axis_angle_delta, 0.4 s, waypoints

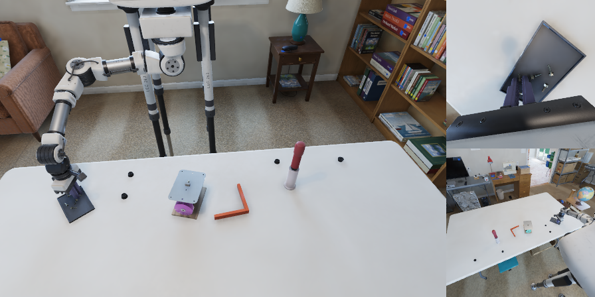R 653 -403 16, -1 0 -100, 99 -15 -1, 8. Base. Camera 1331 127 851, -72 6 -69, 9 100 -1

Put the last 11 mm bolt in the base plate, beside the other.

position: 1.3 4.8 2.2; rotation: 0.00 -0.01 -1.00 5.4; gripper: 0.0
base: 0.0 0.0 0.0
